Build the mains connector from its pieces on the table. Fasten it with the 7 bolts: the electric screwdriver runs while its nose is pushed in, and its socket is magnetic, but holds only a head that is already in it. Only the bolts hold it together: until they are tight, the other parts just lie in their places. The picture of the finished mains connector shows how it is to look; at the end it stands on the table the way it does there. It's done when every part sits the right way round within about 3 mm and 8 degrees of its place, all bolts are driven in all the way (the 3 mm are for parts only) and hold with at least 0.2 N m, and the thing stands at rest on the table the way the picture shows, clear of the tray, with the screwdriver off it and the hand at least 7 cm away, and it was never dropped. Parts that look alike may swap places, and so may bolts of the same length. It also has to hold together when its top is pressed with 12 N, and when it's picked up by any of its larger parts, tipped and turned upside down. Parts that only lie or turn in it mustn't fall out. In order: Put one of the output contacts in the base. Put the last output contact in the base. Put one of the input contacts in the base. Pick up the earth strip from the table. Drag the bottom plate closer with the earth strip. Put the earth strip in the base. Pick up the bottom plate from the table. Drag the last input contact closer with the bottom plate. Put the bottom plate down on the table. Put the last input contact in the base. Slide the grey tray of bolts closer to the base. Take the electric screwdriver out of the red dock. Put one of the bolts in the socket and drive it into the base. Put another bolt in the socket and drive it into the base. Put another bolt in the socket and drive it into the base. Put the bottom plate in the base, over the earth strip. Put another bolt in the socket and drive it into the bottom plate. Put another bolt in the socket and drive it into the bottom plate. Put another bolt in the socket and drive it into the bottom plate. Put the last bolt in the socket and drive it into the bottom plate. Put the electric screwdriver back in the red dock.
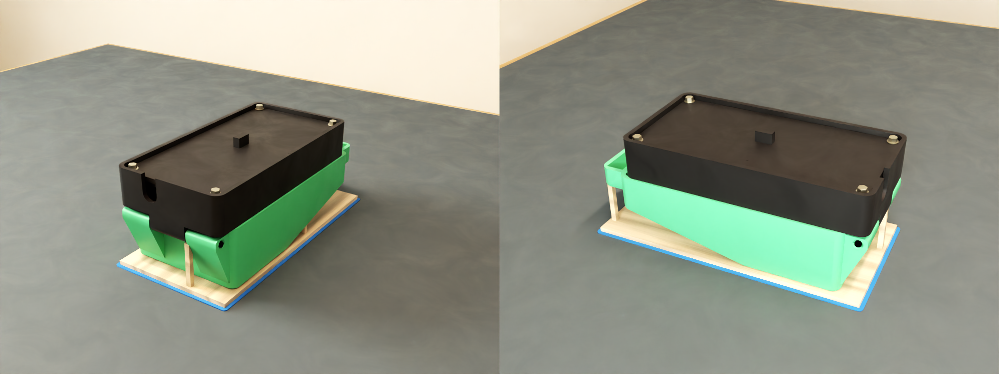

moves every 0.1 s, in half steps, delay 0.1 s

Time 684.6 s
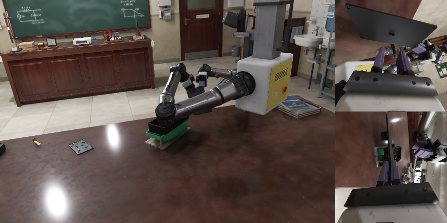C524 R545638660476539411491408462005e632641725 L529628625549579536487465593031e487628538

R500458500e500456500 L498460501e502456499
R498448501e502446499 L498448501e501444497
R500448500e501448497 L498446501e502444499
R500448500e501450497 L500450500e502448499
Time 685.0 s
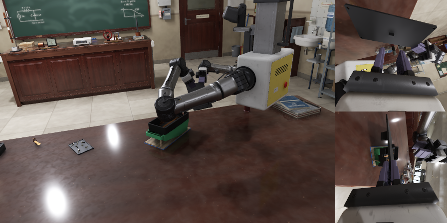C524 R545629660476539411491408462005e632633726 L528619625549579536488465593031e487620538

R500458500e503458496 L500460500e503460498
R500474500 L500476500
hold
hold
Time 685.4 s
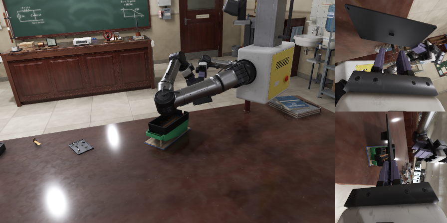C524 R545622660476539411491408462005e632624726 L528612625549579536488465593031e487612538

hold
hold
hold
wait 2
B500500502
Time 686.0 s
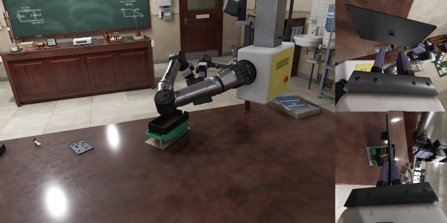C524 R545622660476539411491408462005e632625726 L528612625549579536488465593031e487612538

B501499506
B501499511
L500500500 B502499516
R498500501 B503499521
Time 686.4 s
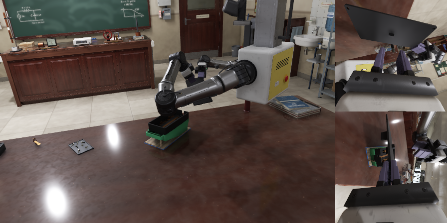C524 R543622659478539411492408462005e628625727 L528612623548579538485465592031e488612535

B503498526
B503497530
B505496534
B506496539
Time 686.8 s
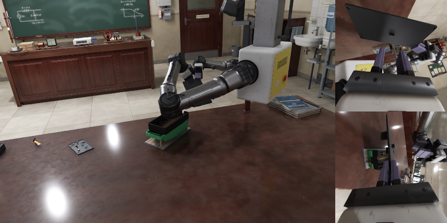C524 R538622654485539409495408461005e619625728 L525612618545579541478465591031e492612528

B506495543
B507494547
B508493551
B509491555
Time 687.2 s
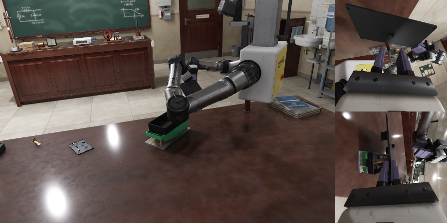C524 R531622646497539408500408461005e602625730 L523612608540579547466465587031e501612515

B510490558
B511488562
R500498500 B511486565
B511484569
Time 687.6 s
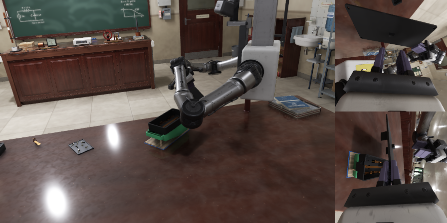C524 R522622635513539409507408462005e579625730 L521612596531579553451465580031e515612501

B512482571
B512480574
B512478577
B511476579
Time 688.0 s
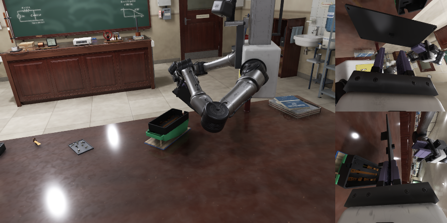C524 R516622622532539414515408464005e552625727 L523612584519579558435465568031e538612490

B510473581
B509471583
B508469585
B506467586
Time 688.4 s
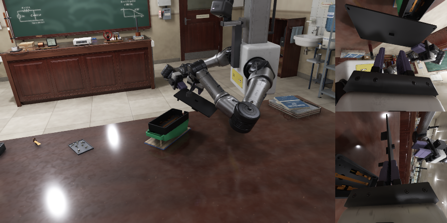C524 R515622608555539426524408469005e517625716 L532612573502579561419465548031e575612486

B504465587
B502465587
B500464588
B497464589
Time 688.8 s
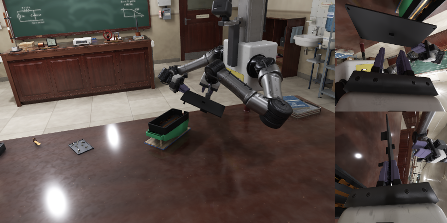C524 R520622597572539443531408476005e495625703 L546612568486579560410465525031e609612495

B494464589
B492465589
B491465588
B489466588
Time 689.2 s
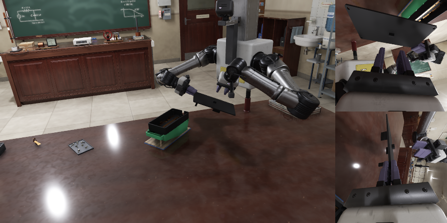C524 R531622591583539461536408484005e483625690 L562612568473579555406465504031e636612509

B486468587
B484471586
B483473584
B483475583
